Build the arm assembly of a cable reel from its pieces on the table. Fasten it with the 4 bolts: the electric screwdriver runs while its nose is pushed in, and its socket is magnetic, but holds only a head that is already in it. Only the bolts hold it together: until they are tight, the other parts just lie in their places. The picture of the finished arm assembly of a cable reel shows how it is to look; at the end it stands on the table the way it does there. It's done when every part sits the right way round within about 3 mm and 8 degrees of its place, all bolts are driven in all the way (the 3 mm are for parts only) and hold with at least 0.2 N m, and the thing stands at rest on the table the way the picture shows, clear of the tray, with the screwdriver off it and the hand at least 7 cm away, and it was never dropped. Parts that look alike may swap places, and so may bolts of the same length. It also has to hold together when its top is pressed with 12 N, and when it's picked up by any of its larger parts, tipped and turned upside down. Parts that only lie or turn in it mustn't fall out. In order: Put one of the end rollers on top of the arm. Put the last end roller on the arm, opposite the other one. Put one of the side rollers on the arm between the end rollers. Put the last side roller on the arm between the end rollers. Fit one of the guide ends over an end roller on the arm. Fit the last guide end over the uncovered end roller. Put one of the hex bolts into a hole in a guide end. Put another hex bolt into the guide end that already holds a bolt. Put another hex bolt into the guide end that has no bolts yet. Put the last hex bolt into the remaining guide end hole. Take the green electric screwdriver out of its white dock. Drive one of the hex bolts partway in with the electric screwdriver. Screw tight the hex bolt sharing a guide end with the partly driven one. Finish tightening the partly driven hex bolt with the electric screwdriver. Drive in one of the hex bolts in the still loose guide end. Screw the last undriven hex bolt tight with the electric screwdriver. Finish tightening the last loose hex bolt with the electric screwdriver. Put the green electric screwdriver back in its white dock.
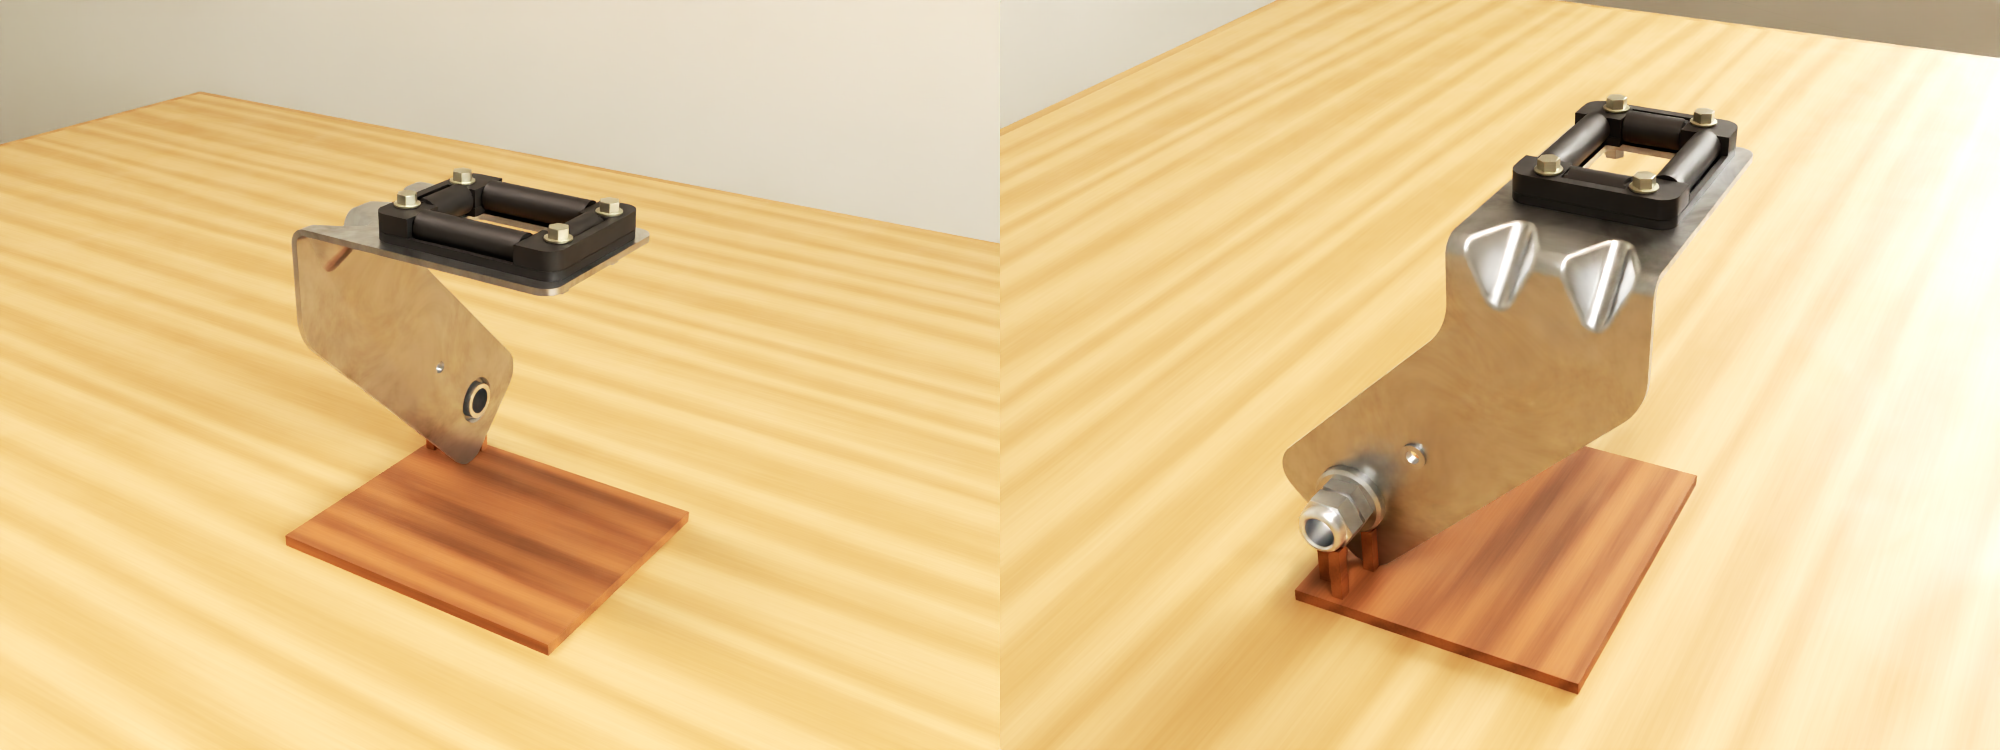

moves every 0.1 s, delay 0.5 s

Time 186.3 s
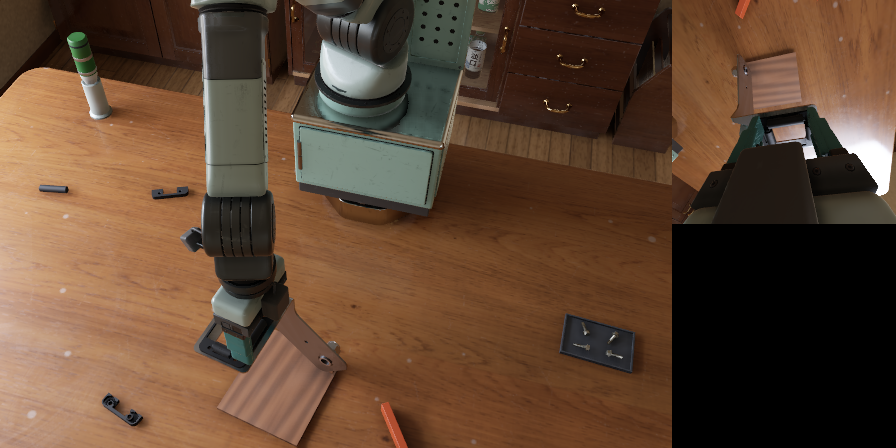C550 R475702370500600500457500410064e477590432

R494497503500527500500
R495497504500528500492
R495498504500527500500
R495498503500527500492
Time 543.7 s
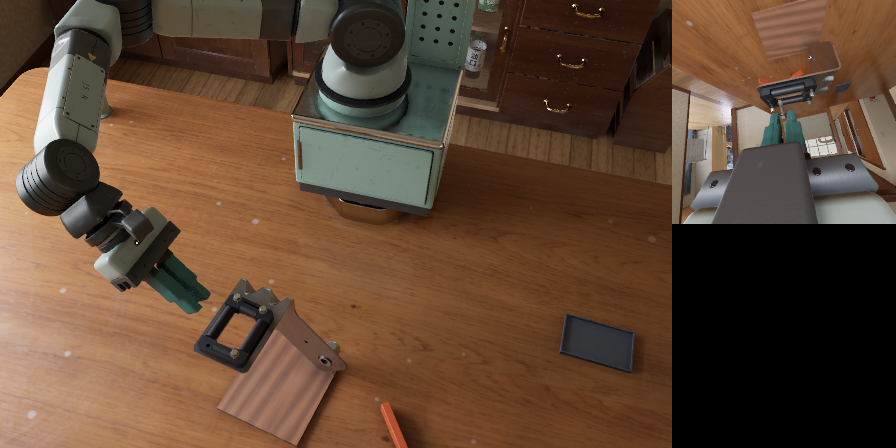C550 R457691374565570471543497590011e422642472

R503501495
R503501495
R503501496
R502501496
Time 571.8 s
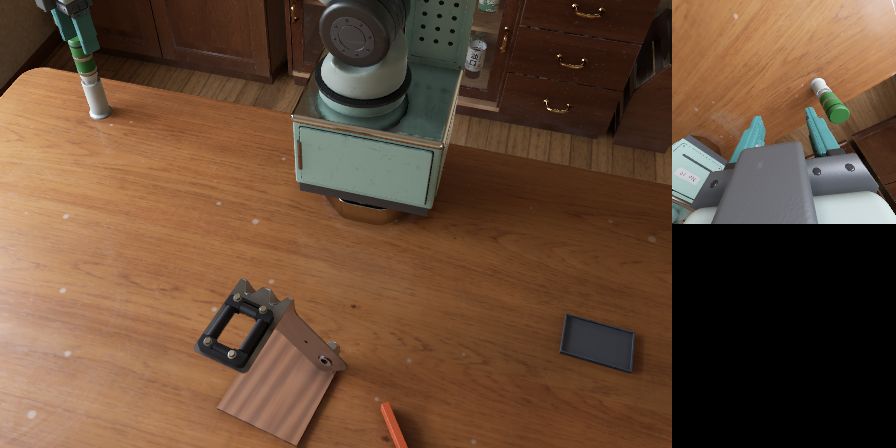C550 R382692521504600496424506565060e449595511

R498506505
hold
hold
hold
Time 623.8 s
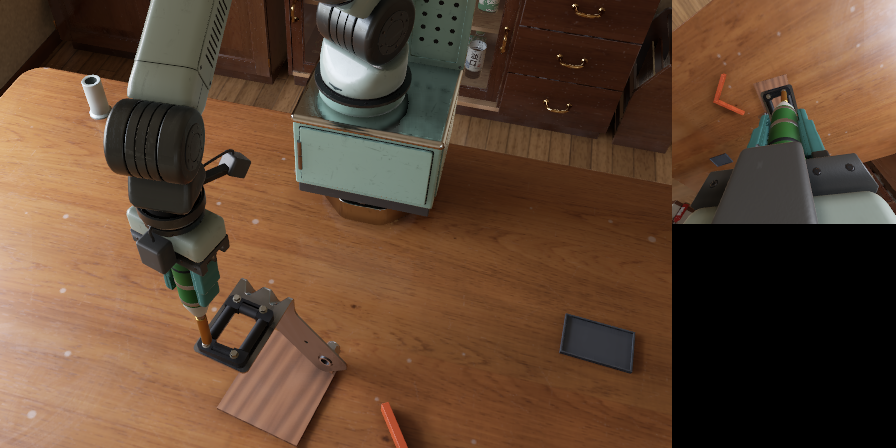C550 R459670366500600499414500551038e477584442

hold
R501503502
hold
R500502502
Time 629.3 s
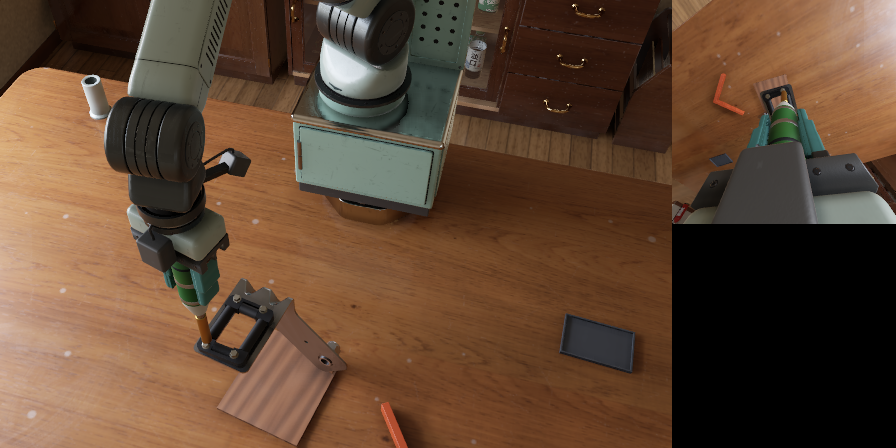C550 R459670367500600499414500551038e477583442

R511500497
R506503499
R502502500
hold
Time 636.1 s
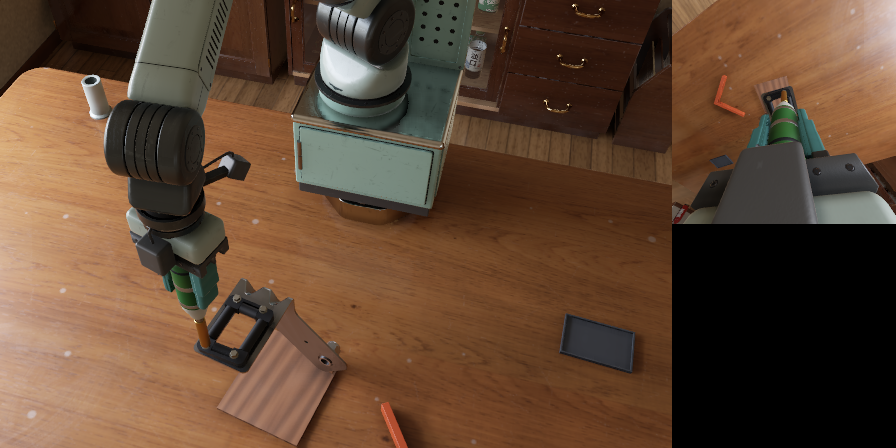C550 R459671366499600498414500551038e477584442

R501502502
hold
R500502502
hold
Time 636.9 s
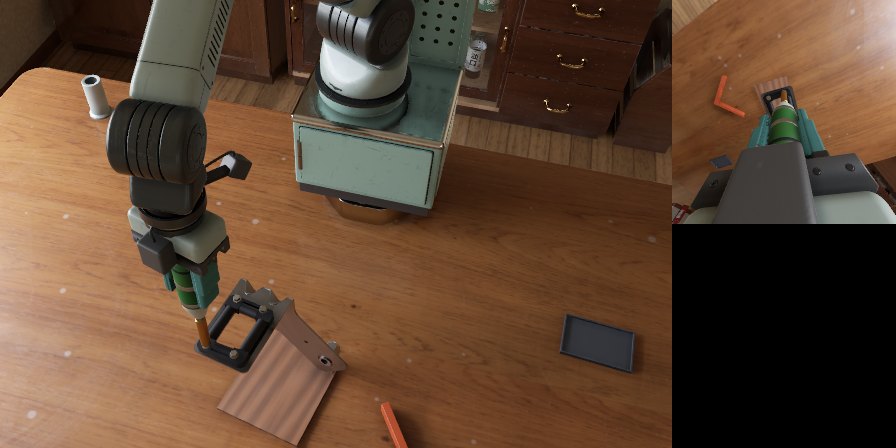C550 R459671366499600497414500551038e477583442

hold
R500501501
R500500502
R501499502
R501499501
hold
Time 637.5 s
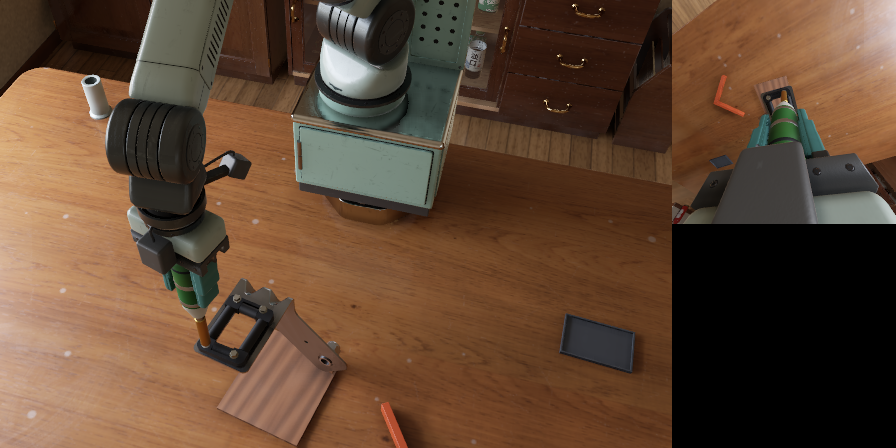C550 R459671366499600498414500551038e477583442

R500499499
hold
R499499498
R499500498
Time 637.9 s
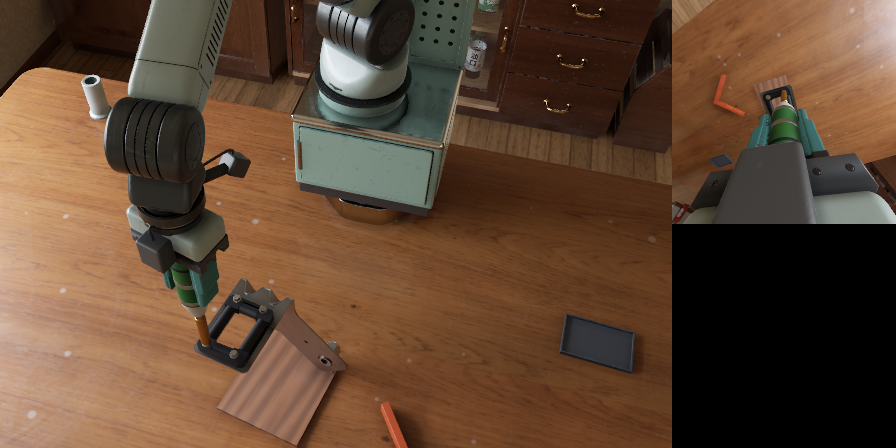C550 R459670367499600498414500551038e477583442

R500501499
hold
R501502501
R500503501
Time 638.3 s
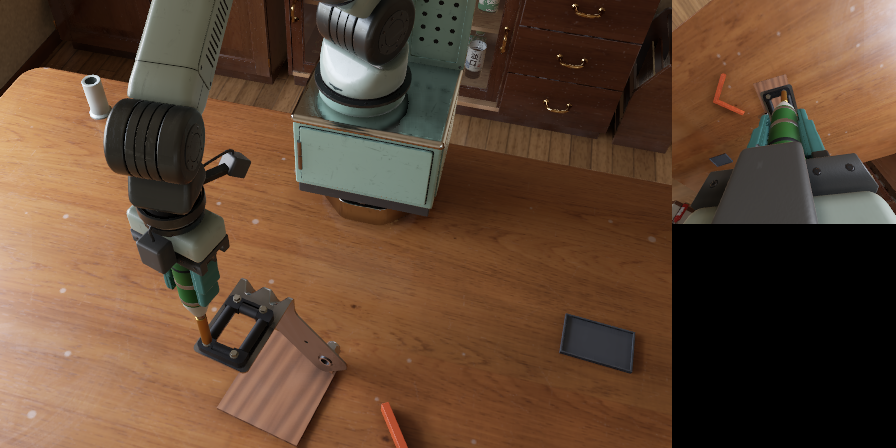C550 R459670367500600499414500551038e477584442

R500504501
hold
hold
R501502502
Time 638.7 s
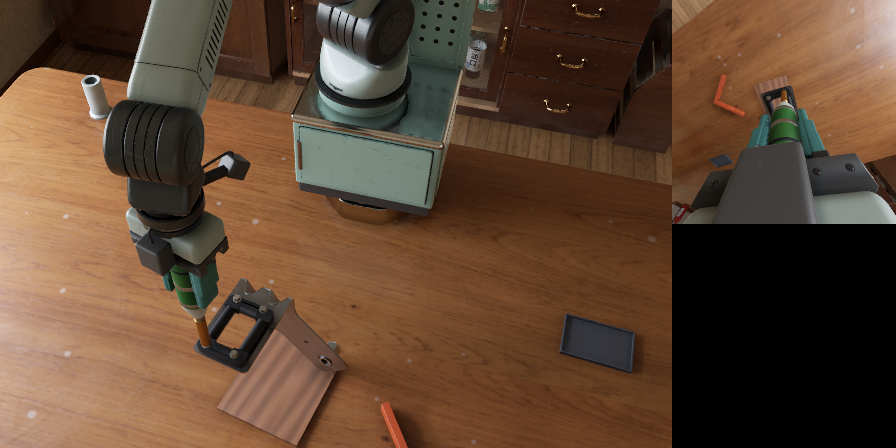C550 R459671366499600498414500551038e477584441

hold
hold
hold
hold
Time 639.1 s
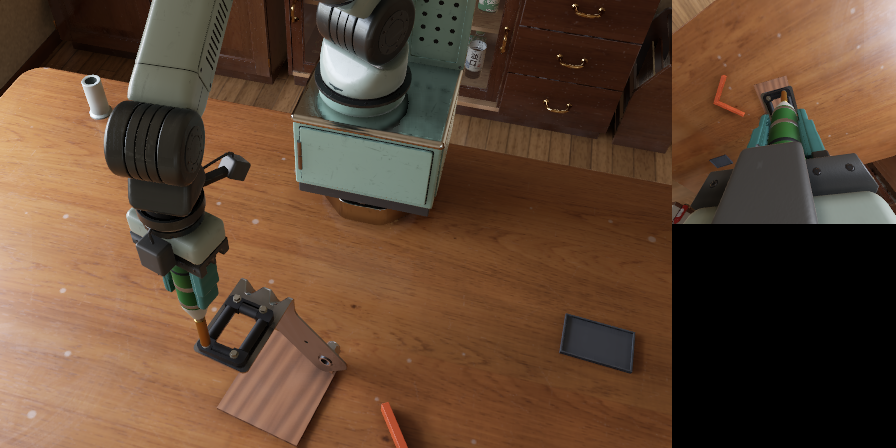C550 R459671366499600498414500551038e477584442

R500501501
hold
hold
hold
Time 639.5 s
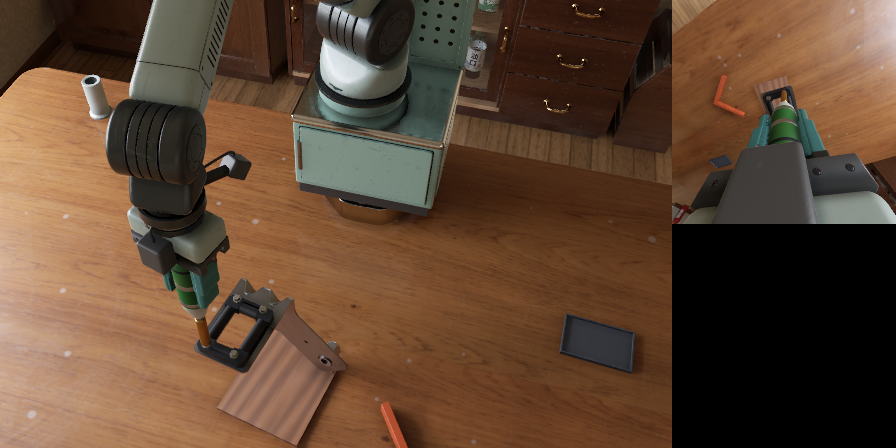C550 R459671366499600498414500551038e477583442

hold
hold
hold
R501501501
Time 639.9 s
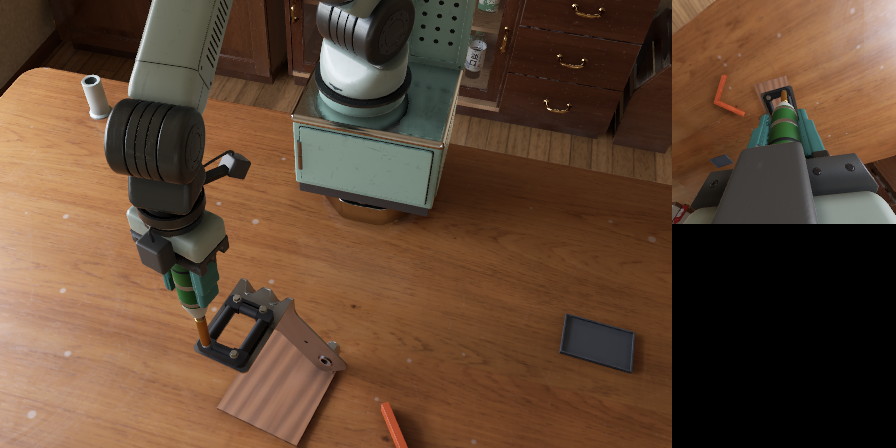C550 R459671366499600498414500551038e477583442

R501500502
R500499501
R500498501
hold
R500498500
hold
R499499498
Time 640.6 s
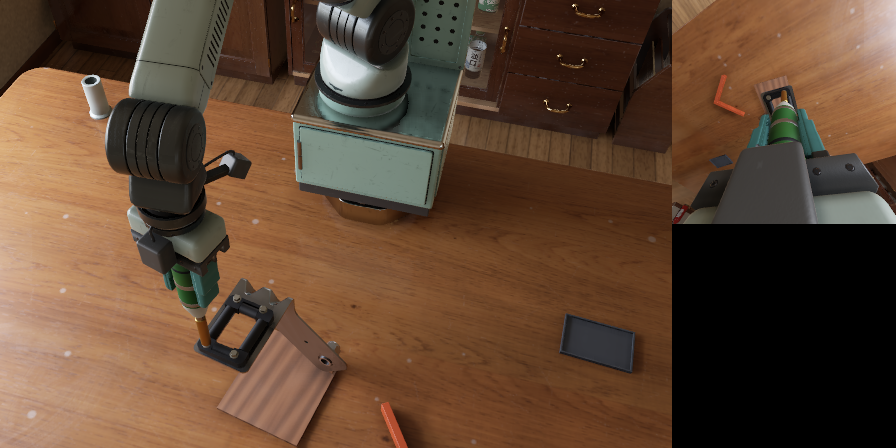C550 R459670366499600498414500551038e477583442

R499500498
R500501499
R500502500
R500503501
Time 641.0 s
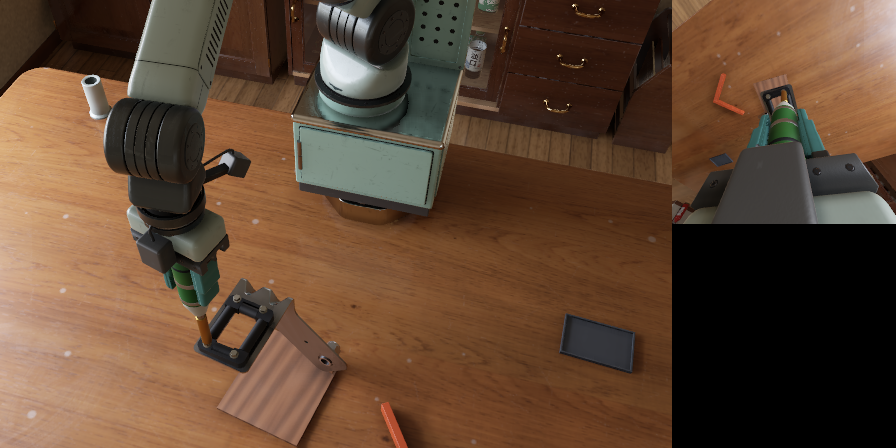C550 R459670367500600499414500551038e477584442

R500503501
R500504501
hold
hold
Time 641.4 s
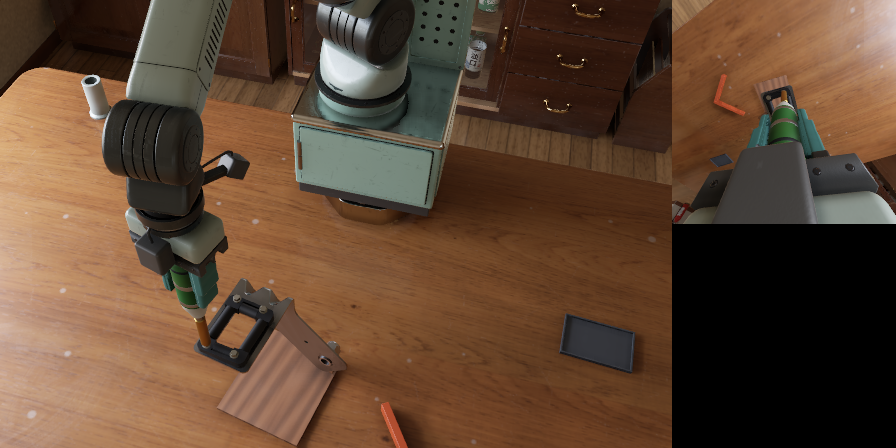C550 R459670366500600498414501551038e477584441

R500503502
hold
R500502502
hold
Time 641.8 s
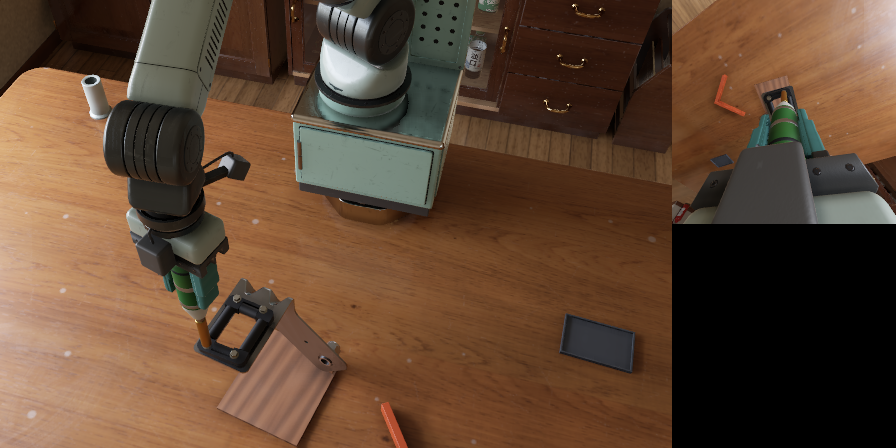C550 R459671366500600498414501551038e477584441

R500502502
R500502502
hold
R500502502
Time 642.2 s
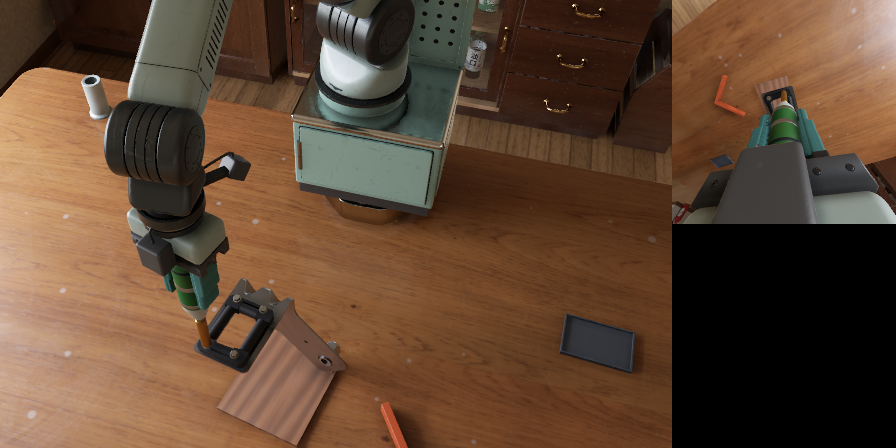C550 R459671366500600497414501551038e477584442

hold
hold
hold
hold
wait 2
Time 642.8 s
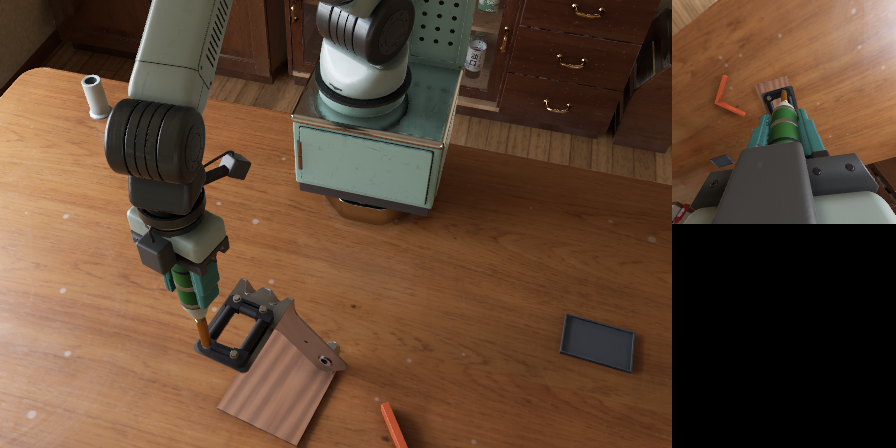C550 R459671366500600497414501551038e477583442

hold
R500502502
R500500502
R500498501
R500496501
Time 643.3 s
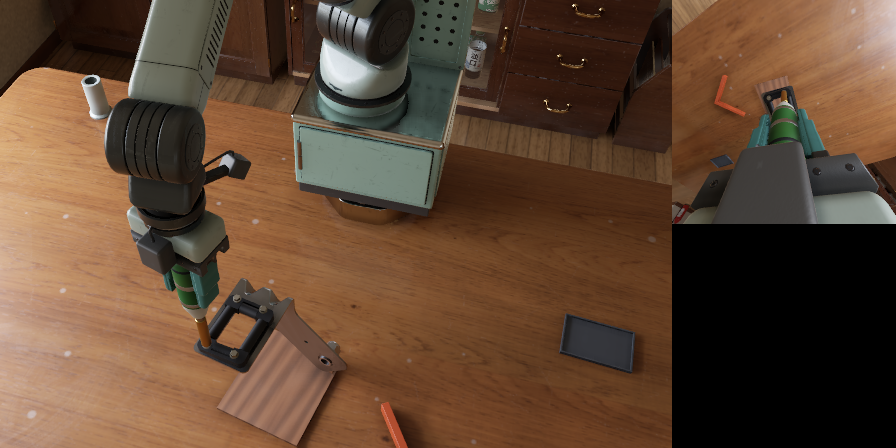C550 R459671366499600497414501551038e477583442

R500494500
R500491500
R501490500
R507491498e501498502
R513493496
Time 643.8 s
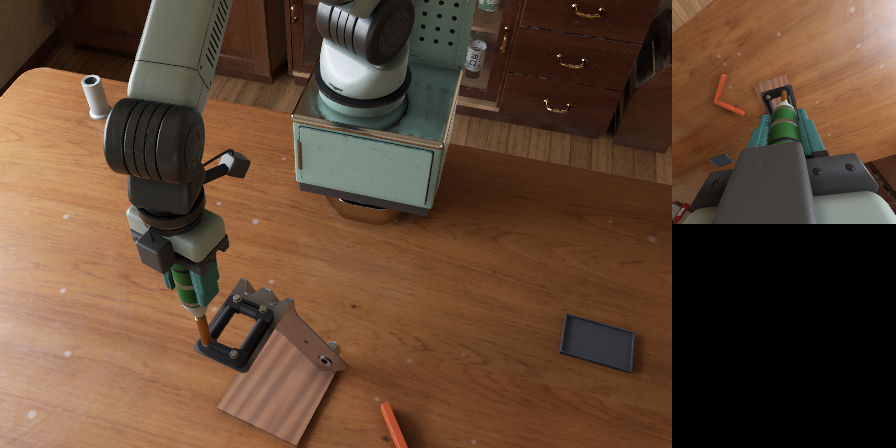C550 R459670367500600499414500551038e477583442

R512499496
R508503497
R504503499
R501500500
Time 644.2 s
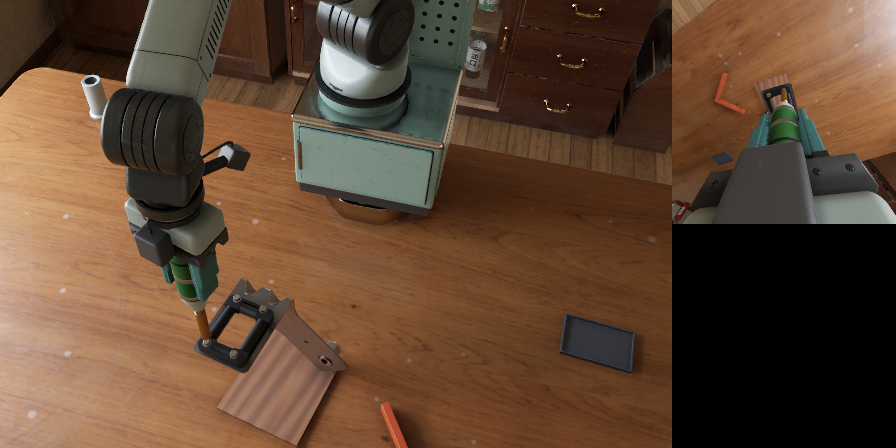C550 R459667367500600499414500551038e478583442

hold
hold
hold
hold
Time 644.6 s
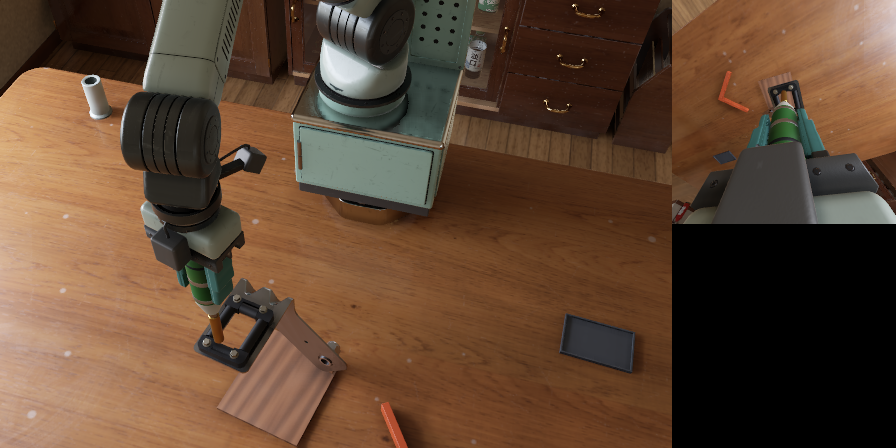C550 R464667365500600499414500551038e479583442

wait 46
R498500501
R492501502
R488502503
R490502502
R493502501
R496502501
R497503501
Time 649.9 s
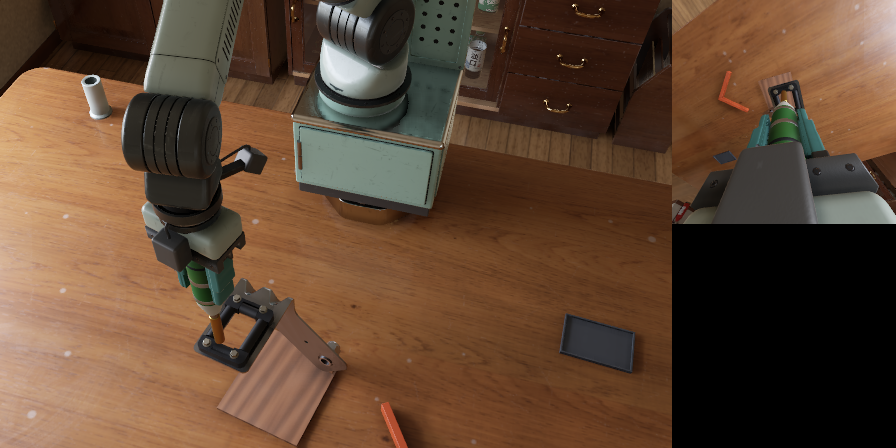C550 R463668365500600499414500551038e479583442

hold
R499501500
R500501500
R500502501
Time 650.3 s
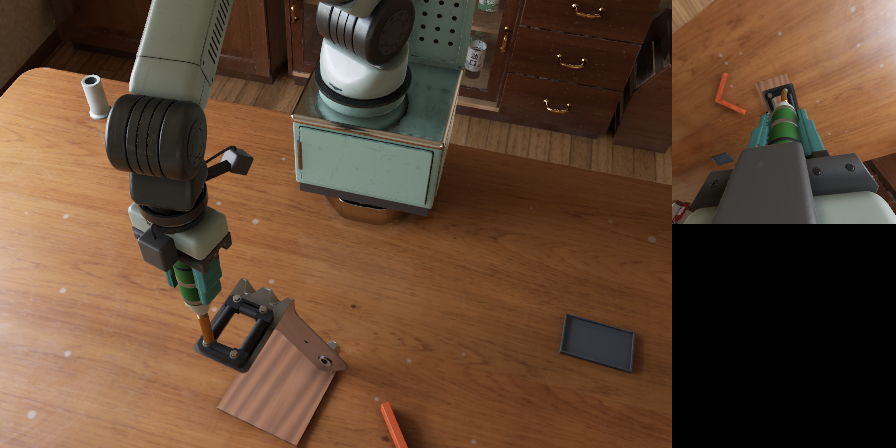C550 R459669366500600499414500551038e477583442

R500502500
R500502501
R500503501
R500504501
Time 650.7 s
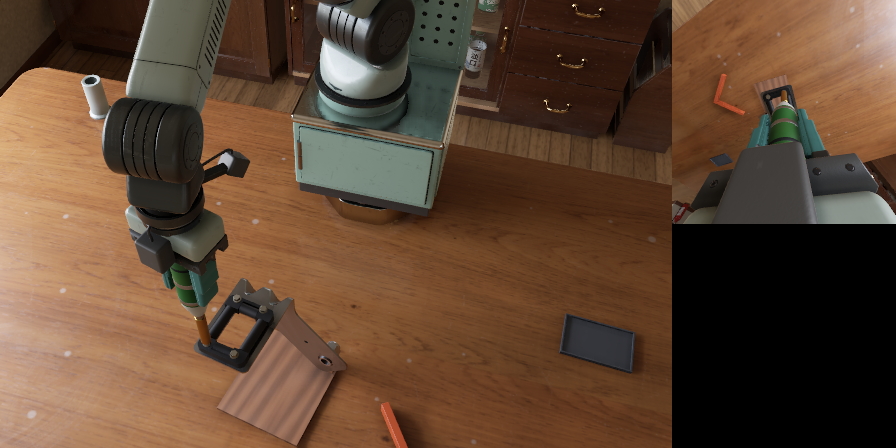C550 R459670366500600499414500551038e477584442

hold
R501503501
hold
hold
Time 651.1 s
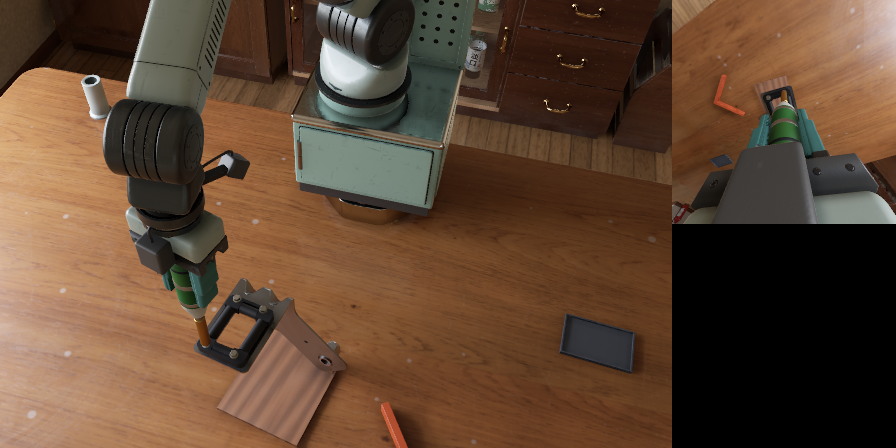C550 R459671366499600498414500551038e477584442

hold
R500502501
hold
hold
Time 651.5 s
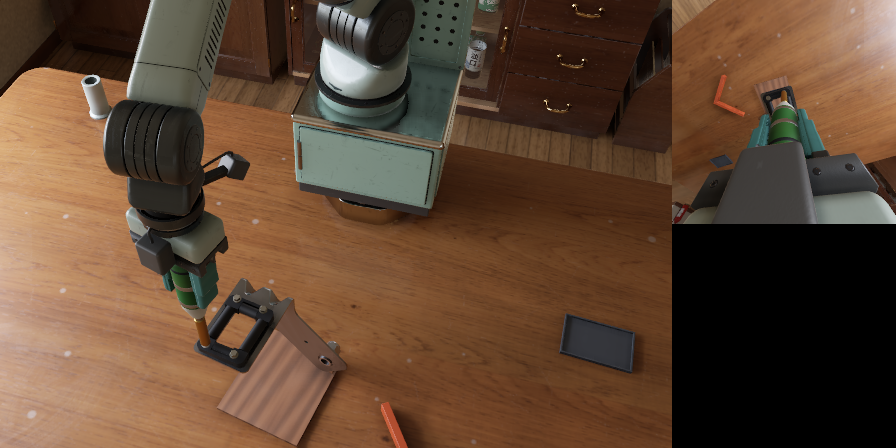C550 R459671366499600498414500551038e477584442

hold
hold
hold
hold
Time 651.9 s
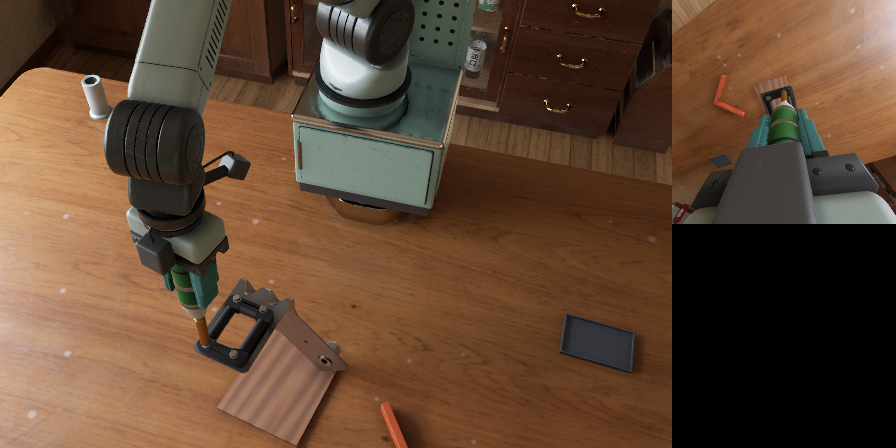C550 R459671366499600498414500551038e477584442

hold
R500502501
R501501501
R501499501
R501499501
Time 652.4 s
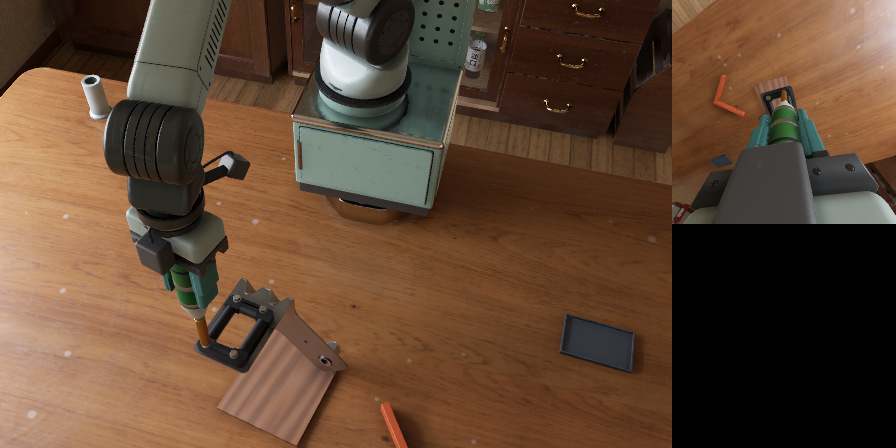C550 R459671366499600498414500551038e477584442

R500498501
hold
hold
R500499499
hold
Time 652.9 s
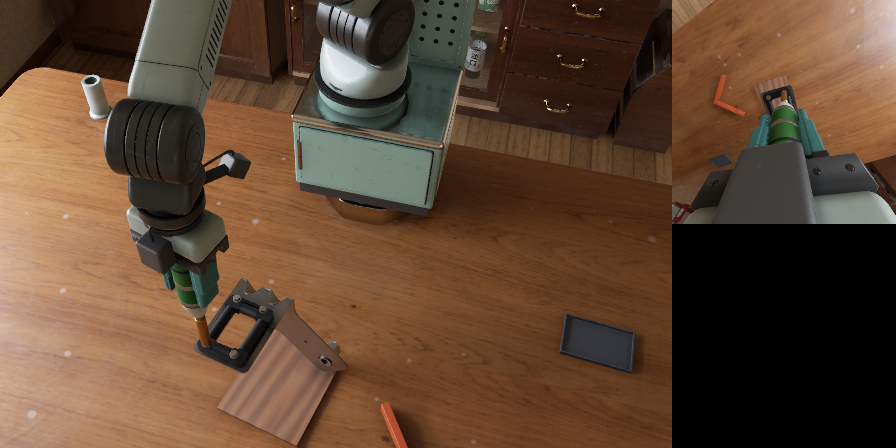C550 R459670366499600498414500551038e477584442

R500500499
R500501499
R500502500
hold
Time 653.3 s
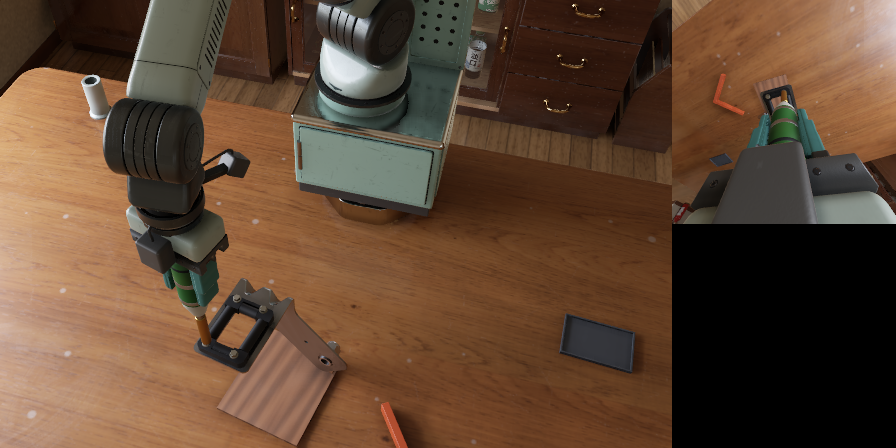C550 R459670367500600499414500551038e477584442

R501503501
R501504501
hold
hold
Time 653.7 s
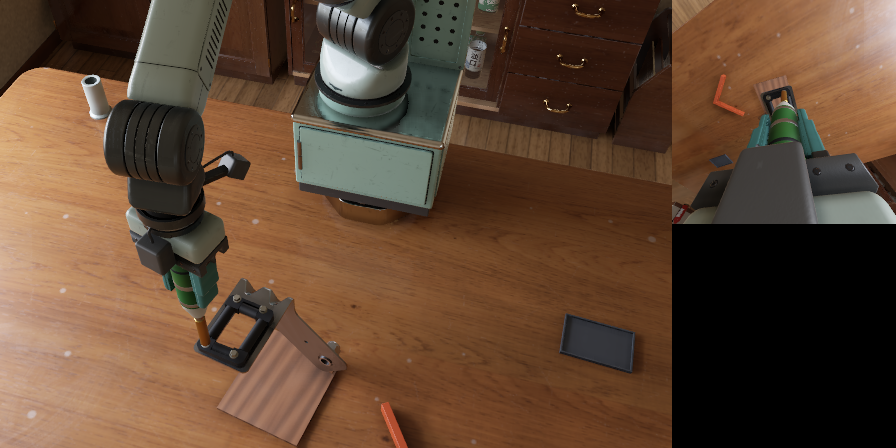C550 R459671366499600498414500551038e477584442

hold
hold
hold
R501502501
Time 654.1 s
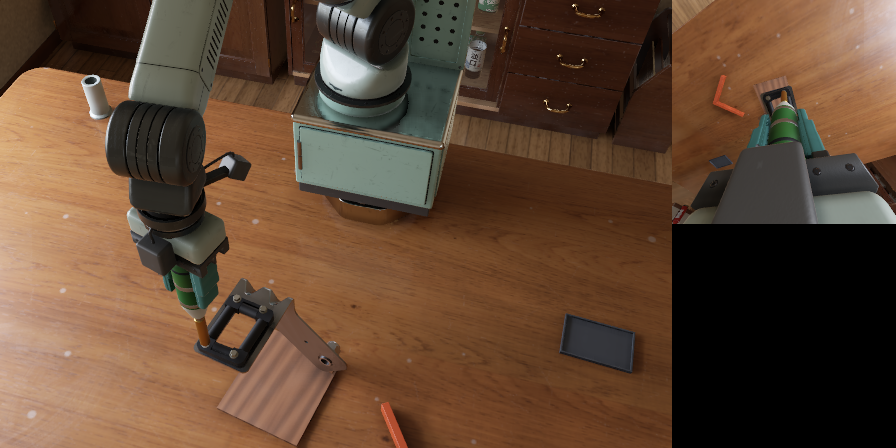C550 R459671366499600498414500551038e477584442

R501501501
hold
hold
hold
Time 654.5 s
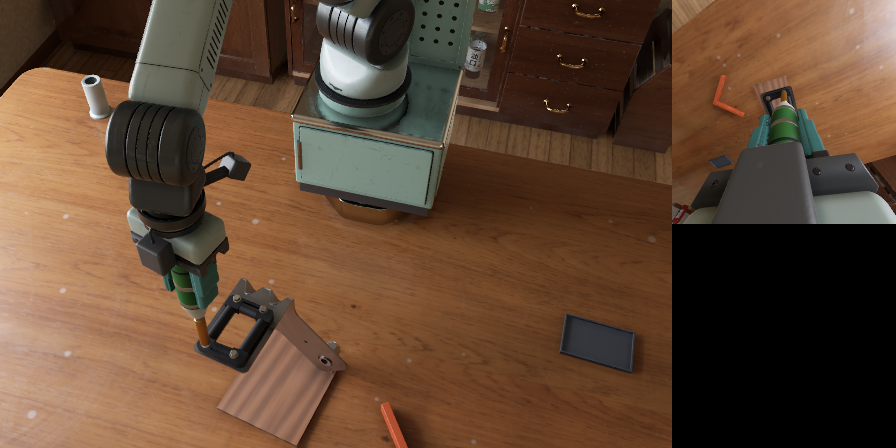C550 R459671366499600498414500551038e477584442

hold
hold
hold
R501501501
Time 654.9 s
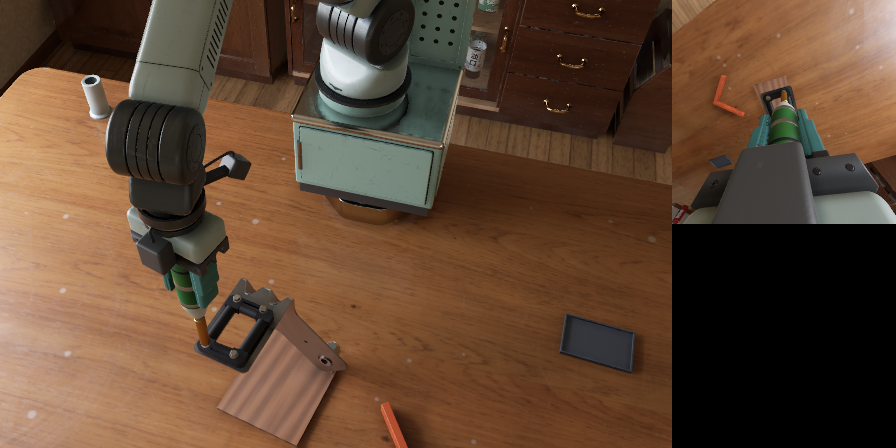C550 R459671366499600498414500551038e477584442

R501500501
R501499501
R501499501
R500498501
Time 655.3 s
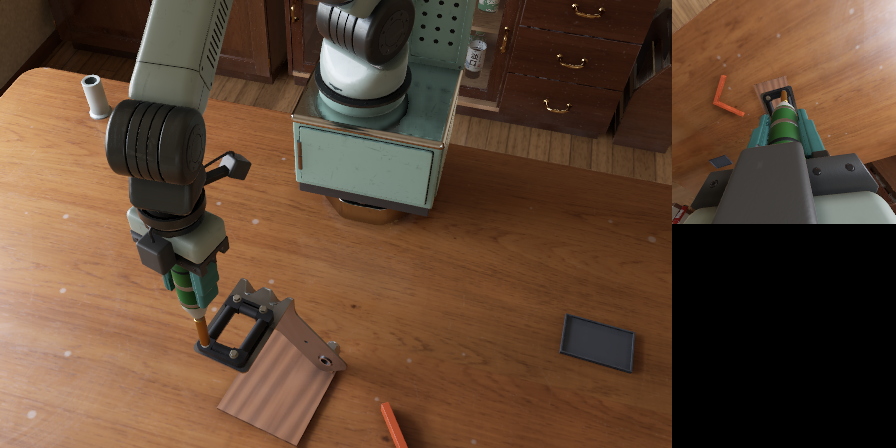C550 R459671366499600498414500551038e477584442

hold
hold
R498498499
R497499498
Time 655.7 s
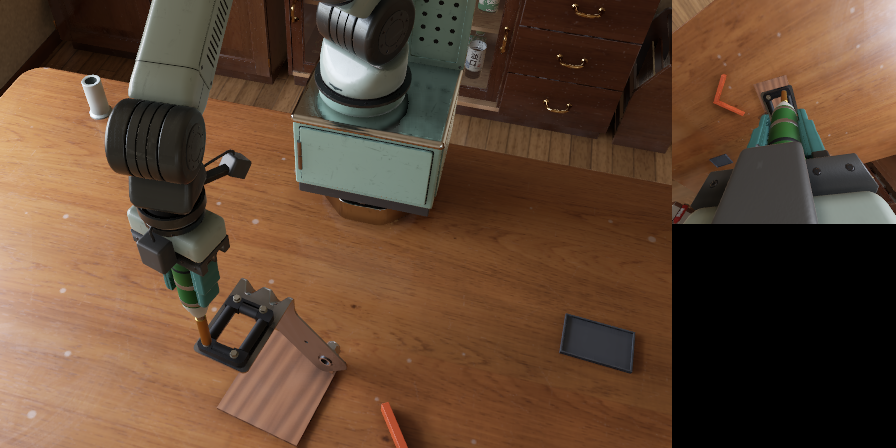C550 R459670366499600498414500551038e477584442

R498500499
R500501500
R500502500
R500503500
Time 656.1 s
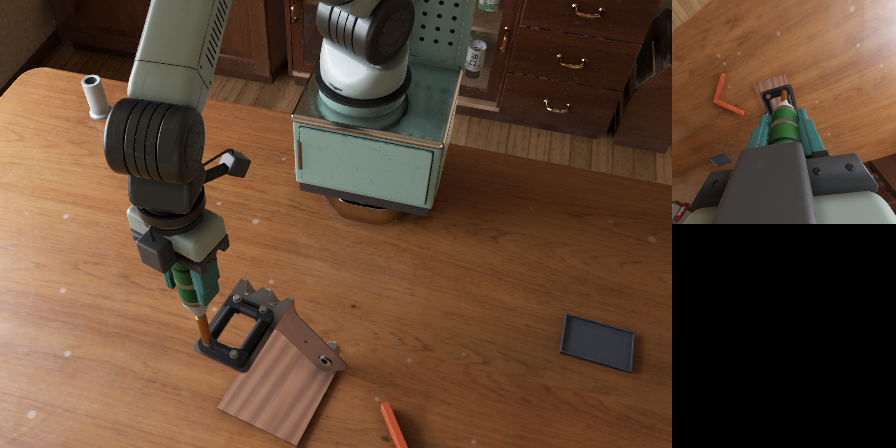C550 R459670367500600499414500551038e477584442

R501504500
R501505501
R501504501
hold
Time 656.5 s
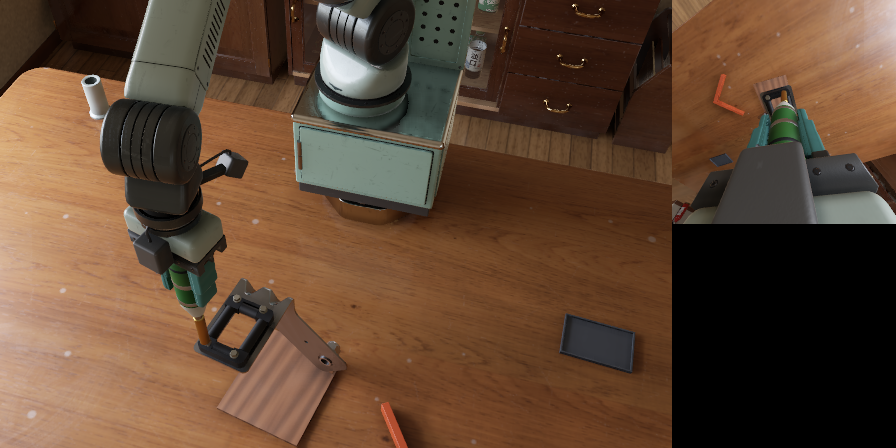C550 R458670366500600499414500551038e477584442

R502503500
hold
hold
R500501501
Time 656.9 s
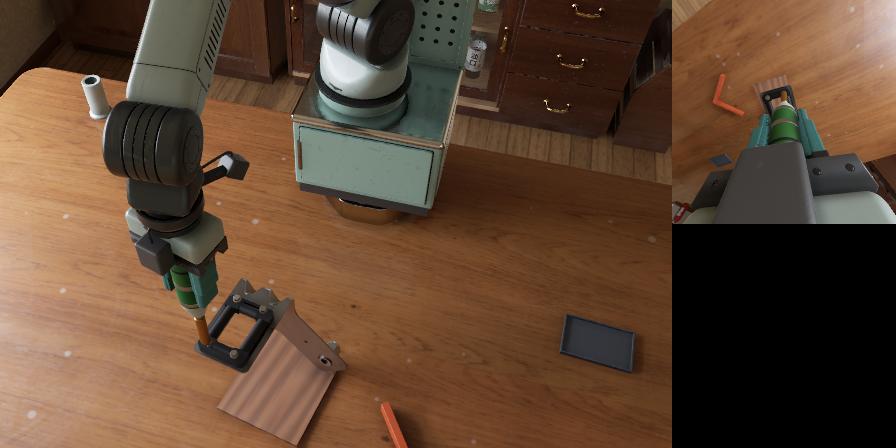C550 R458671367499600499414500551038e477584442

hold
R500499500
hold
hold
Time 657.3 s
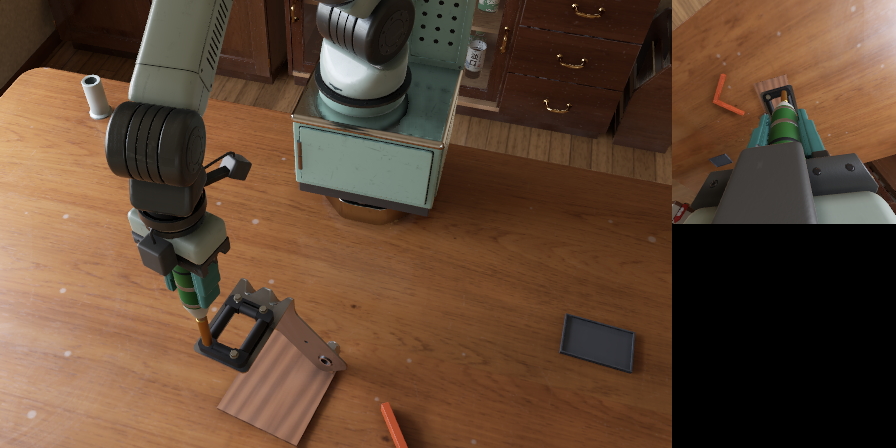C550 R459672367500600499414500551038e477584442

hold
hold
hold
hold
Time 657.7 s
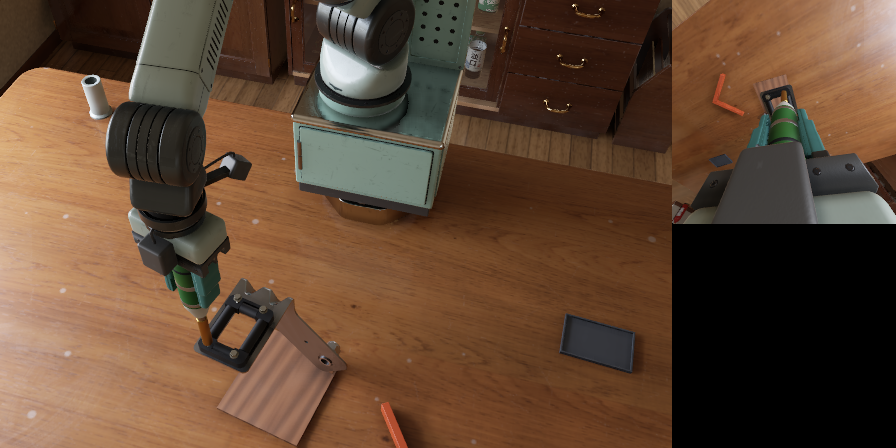C550 R459671367500600499414500551038e477584442

R500500500
R500501500
R500502500
R500503500
R500504500
R500504500
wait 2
R500503500
hold
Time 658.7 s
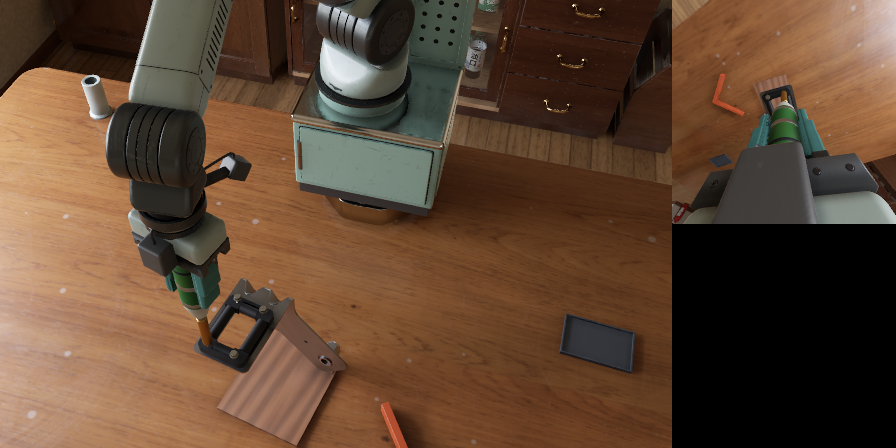C550 R459672367500600499414500551038e477584442

hold
R500503500
hold
R500503500
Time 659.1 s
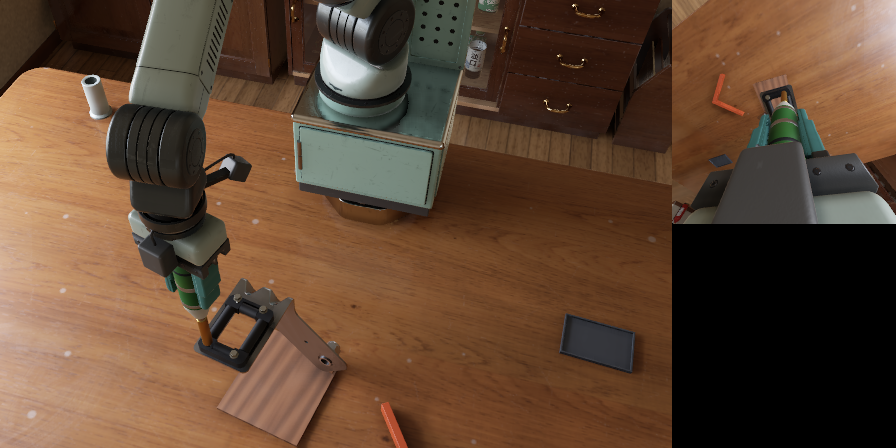C550 R459672367500600499414500551038e477584441

R500504500
R499504500
hold
R500503500
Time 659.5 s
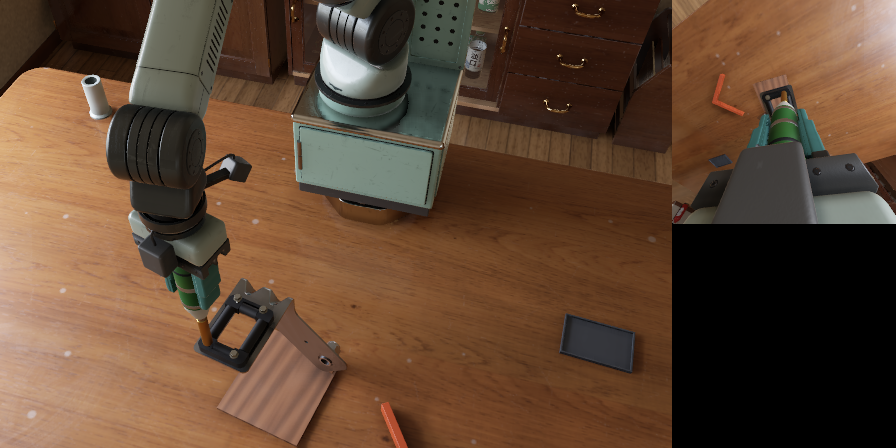C550 R459672367500600499414500551038e477584441

hold
hold
hold
hold
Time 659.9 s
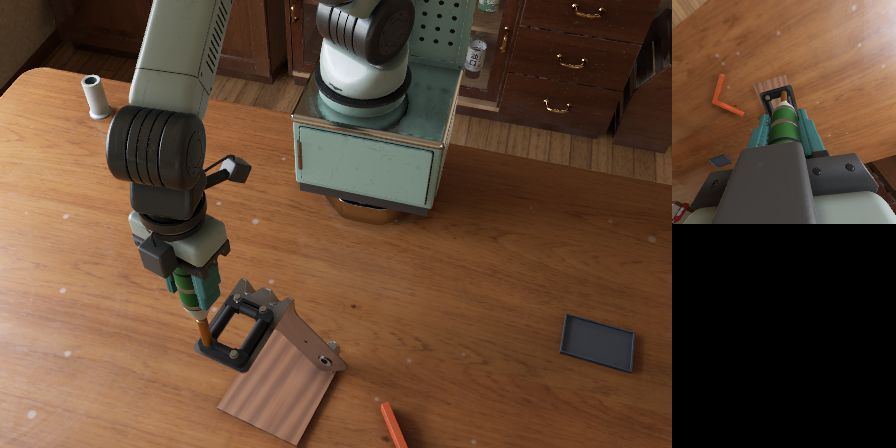C550 R459672367500600499414500551038e476584441

R500503500
R500504500
hold
hold
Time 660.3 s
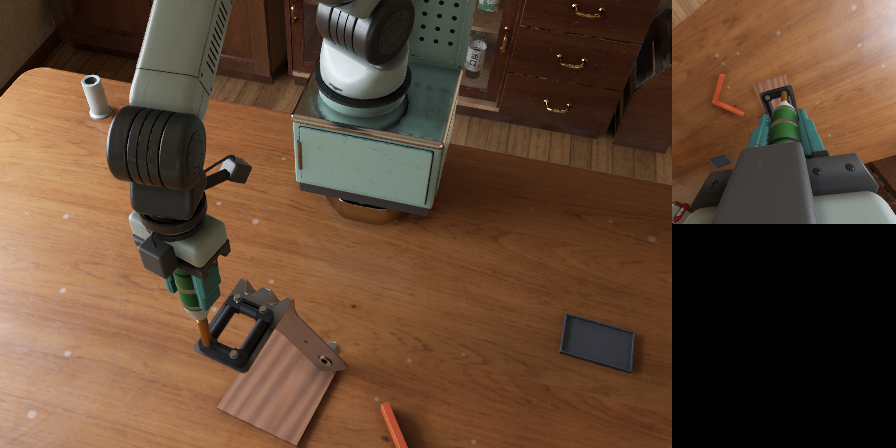C550 R459673367500600499414500551038e477584441

hold
hold
hold
R500504500
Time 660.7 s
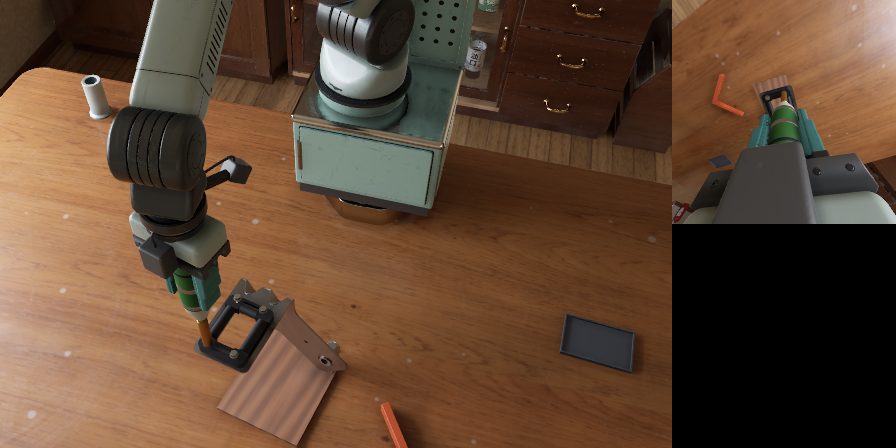C550 R459673367500600499414500551038e477584441

hold
hold
hold
R500504500
